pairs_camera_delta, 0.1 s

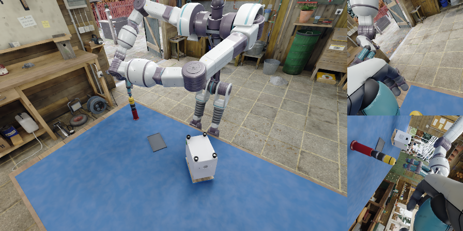R -505 -322 1269, -58 67 -46, 79 32 -53, 24, tips 24 28 133, 25 89 135, 9 55 93. L -311 -180 1149, 4 74 67, 20 65 -74, 75, tips 21 -10 153, 34 -106 155, 9 -106 154. Base. Camera 843, -5 -77 -64

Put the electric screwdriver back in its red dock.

done
